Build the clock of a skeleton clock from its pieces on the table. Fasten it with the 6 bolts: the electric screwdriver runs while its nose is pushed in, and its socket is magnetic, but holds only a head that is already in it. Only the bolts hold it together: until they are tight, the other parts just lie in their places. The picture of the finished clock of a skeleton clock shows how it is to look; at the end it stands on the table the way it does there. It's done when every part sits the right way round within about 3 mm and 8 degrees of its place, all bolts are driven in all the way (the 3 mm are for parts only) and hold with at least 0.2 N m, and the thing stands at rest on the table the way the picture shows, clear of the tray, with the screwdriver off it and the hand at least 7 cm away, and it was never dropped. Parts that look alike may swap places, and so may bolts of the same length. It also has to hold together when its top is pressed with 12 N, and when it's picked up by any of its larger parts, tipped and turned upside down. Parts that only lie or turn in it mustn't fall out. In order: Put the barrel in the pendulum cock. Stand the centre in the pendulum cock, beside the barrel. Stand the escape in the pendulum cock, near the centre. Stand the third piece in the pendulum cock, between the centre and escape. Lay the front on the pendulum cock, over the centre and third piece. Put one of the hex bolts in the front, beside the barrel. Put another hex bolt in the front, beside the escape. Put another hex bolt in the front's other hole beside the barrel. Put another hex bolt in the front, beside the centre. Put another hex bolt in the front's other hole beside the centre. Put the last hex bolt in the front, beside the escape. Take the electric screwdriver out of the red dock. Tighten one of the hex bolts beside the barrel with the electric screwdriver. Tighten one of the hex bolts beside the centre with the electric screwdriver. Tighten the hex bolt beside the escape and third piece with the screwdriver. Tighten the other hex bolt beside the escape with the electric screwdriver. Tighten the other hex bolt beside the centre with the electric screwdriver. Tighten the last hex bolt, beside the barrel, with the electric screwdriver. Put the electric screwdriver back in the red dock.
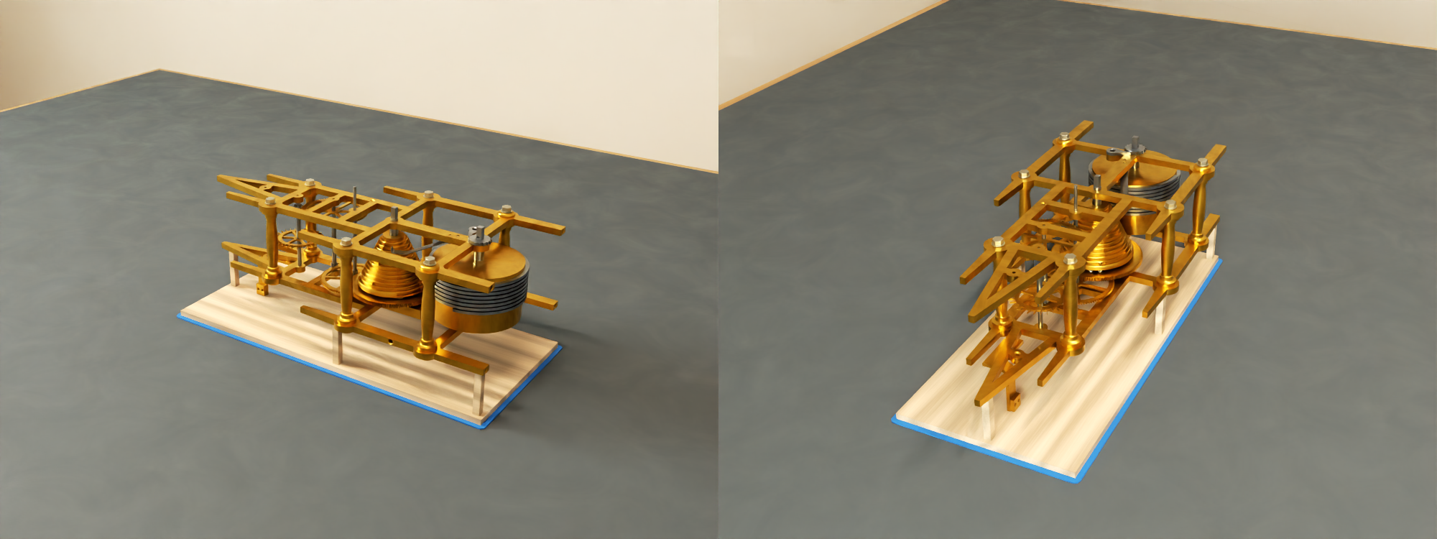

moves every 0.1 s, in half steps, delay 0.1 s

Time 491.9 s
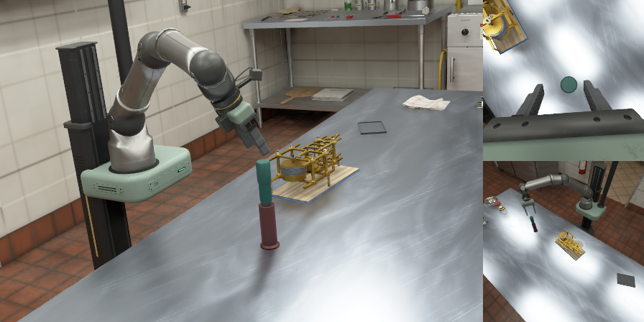C518 R504607592537592515539499408066e443553665

R512510498493524517500
R509508501496514512500
R504506499
R502504499501502502500
hold
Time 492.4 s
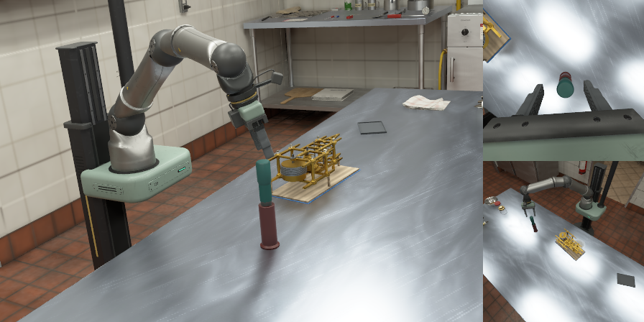C518 R507609591528596506524499403066e448554667

R500500500
hold
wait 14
R500506500
R499516498
R501534496
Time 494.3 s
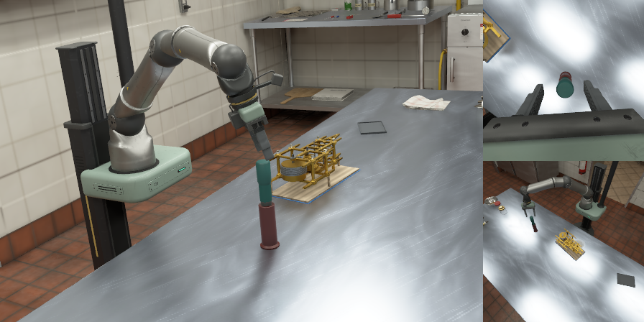C518 R507612591528596506524499403066e448554667

R501550496
R501556497
R500552500
R501542502
R499530503
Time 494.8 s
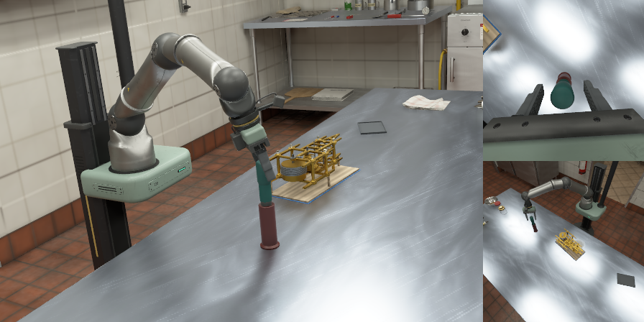C518 R507625591528596507524500403066e449556666

R500518500
hold
hold
R498498501500500500460
R500500500500500500460
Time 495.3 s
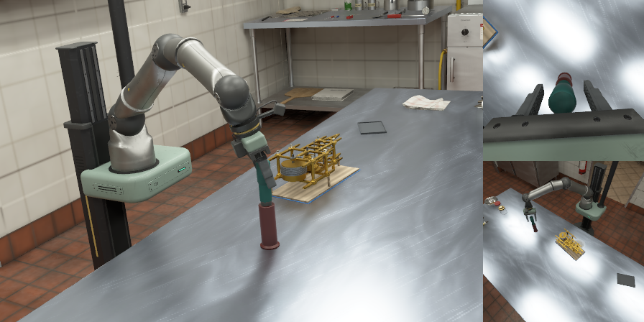C518 R506627591528596507524500403035e449556666

R500500500500500500460
R500500500500500500490
R500500500500500500490
R500500500500500500490
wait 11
R500492500
R502484499
R500466500
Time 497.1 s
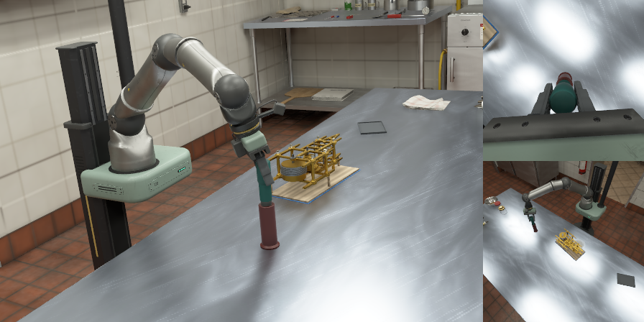C518 R507625591528596507524500403035e449556666

R500452500
R500440500
R498436501
R498432501
R496432499
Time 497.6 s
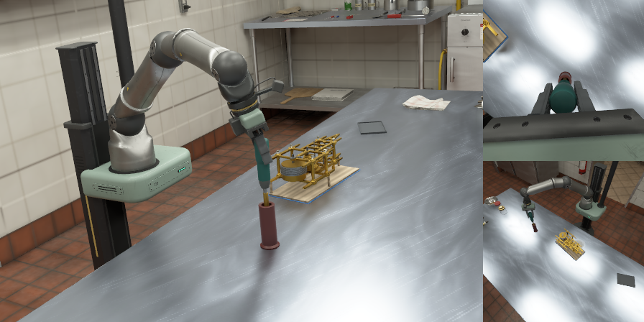C518 R507610591528596507524500403035e448554666

R497434499
R497438499
R500454500
R502472499
R502486499
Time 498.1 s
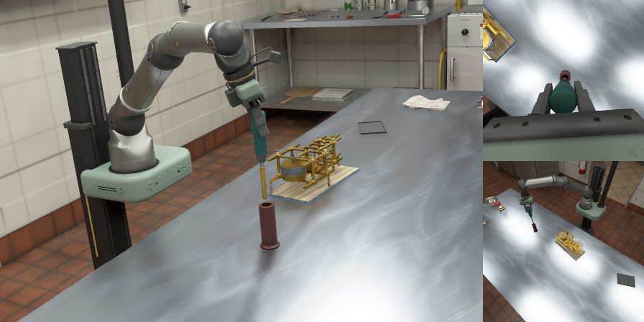C518 R506596591528596507524500403035e447556664

hold
hold
hold
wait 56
R503498508
R508496518
